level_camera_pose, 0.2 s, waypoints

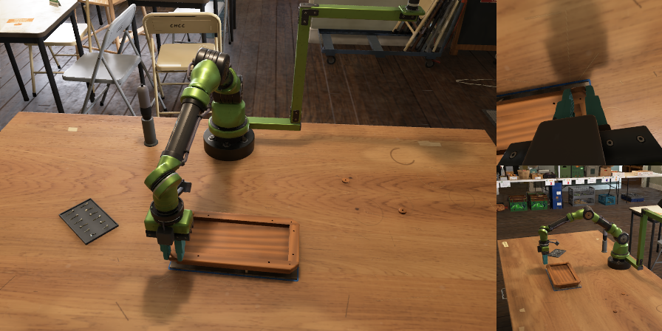R -163 763 650, 0 100 1, -99 0 11, 21. Camera 830, 1 61 79, 100 -1 0
R459691412500600501401500511021

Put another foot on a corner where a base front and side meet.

R459694412500600501401500511017
